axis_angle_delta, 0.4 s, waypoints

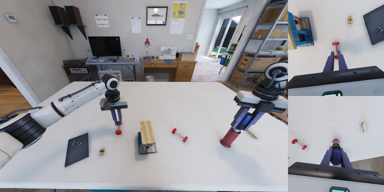R 456 -439 143, 0 0 -100, -36 -93 1, 30. L 551 150 61, 0 0 -100, -16 99 0, 15. Base. Camera 160 0 499, 84 0 -54, 0 -100 0

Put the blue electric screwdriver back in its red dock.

right position: -0.1 0.0 -0.5; rotation: -0.65 -0.76 0.09 0.1; gripper: 0.0
left position: 0.0 0.0 0.1
base: 0.0 0.0 0.0
